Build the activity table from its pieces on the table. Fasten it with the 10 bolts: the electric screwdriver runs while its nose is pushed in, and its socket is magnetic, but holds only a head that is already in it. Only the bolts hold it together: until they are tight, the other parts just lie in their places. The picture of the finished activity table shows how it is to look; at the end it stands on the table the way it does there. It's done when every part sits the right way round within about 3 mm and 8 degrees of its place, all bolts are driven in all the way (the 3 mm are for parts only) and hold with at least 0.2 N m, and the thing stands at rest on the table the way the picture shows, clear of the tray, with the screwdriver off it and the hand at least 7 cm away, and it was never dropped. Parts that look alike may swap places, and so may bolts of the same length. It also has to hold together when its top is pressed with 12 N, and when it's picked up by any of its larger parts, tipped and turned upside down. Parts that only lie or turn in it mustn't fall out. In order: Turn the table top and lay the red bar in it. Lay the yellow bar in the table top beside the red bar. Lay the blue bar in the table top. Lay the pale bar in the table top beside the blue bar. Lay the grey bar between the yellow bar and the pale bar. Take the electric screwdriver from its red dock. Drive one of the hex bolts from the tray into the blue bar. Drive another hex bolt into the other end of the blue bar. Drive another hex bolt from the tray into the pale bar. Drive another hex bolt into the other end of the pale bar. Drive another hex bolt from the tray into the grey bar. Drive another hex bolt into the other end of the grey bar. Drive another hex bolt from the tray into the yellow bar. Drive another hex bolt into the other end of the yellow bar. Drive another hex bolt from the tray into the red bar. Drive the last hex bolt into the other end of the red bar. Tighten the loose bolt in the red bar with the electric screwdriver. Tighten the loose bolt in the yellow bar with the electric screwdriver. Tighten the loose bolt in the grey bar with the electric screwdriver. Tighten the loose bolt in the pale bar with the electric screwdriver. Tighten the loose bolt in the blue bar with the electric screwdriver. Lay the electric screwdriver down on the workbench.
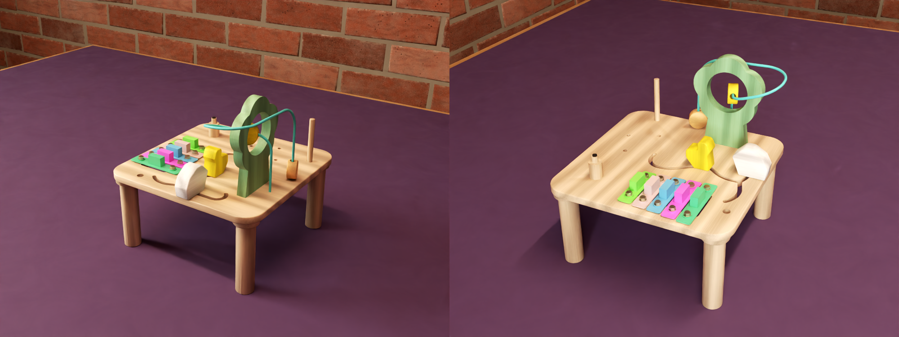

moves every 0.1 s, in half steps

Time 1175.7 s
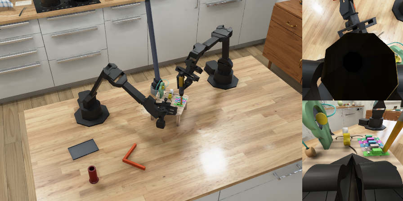C539 R523802617534539586593499463000 L538772611467589470436502577027

hold
hold
hold
hold
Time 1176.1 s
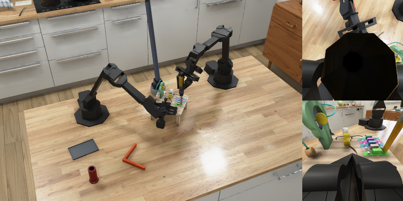C539 R523802617534539586593499463000 L538772611467589470436502577027

L505478503
L503486505
L502494508
L502502510
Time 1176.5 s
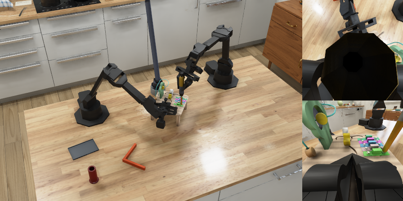C539 R523802617534539586593499463000 L538773611466589469436502577027

L502506512
L502510512
L504512511
L506512509
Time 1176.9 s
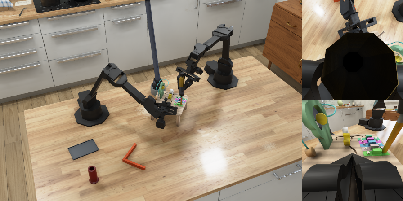C539 R523802617534539586593499463000 L538774612465588467435502576027

hold
L506512507
hold
hold
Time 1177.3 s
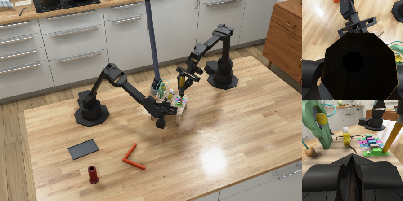C539 R523802617534539586593499463000 L539774612464587467436503576027

L503512505
hold
L505512505
hold
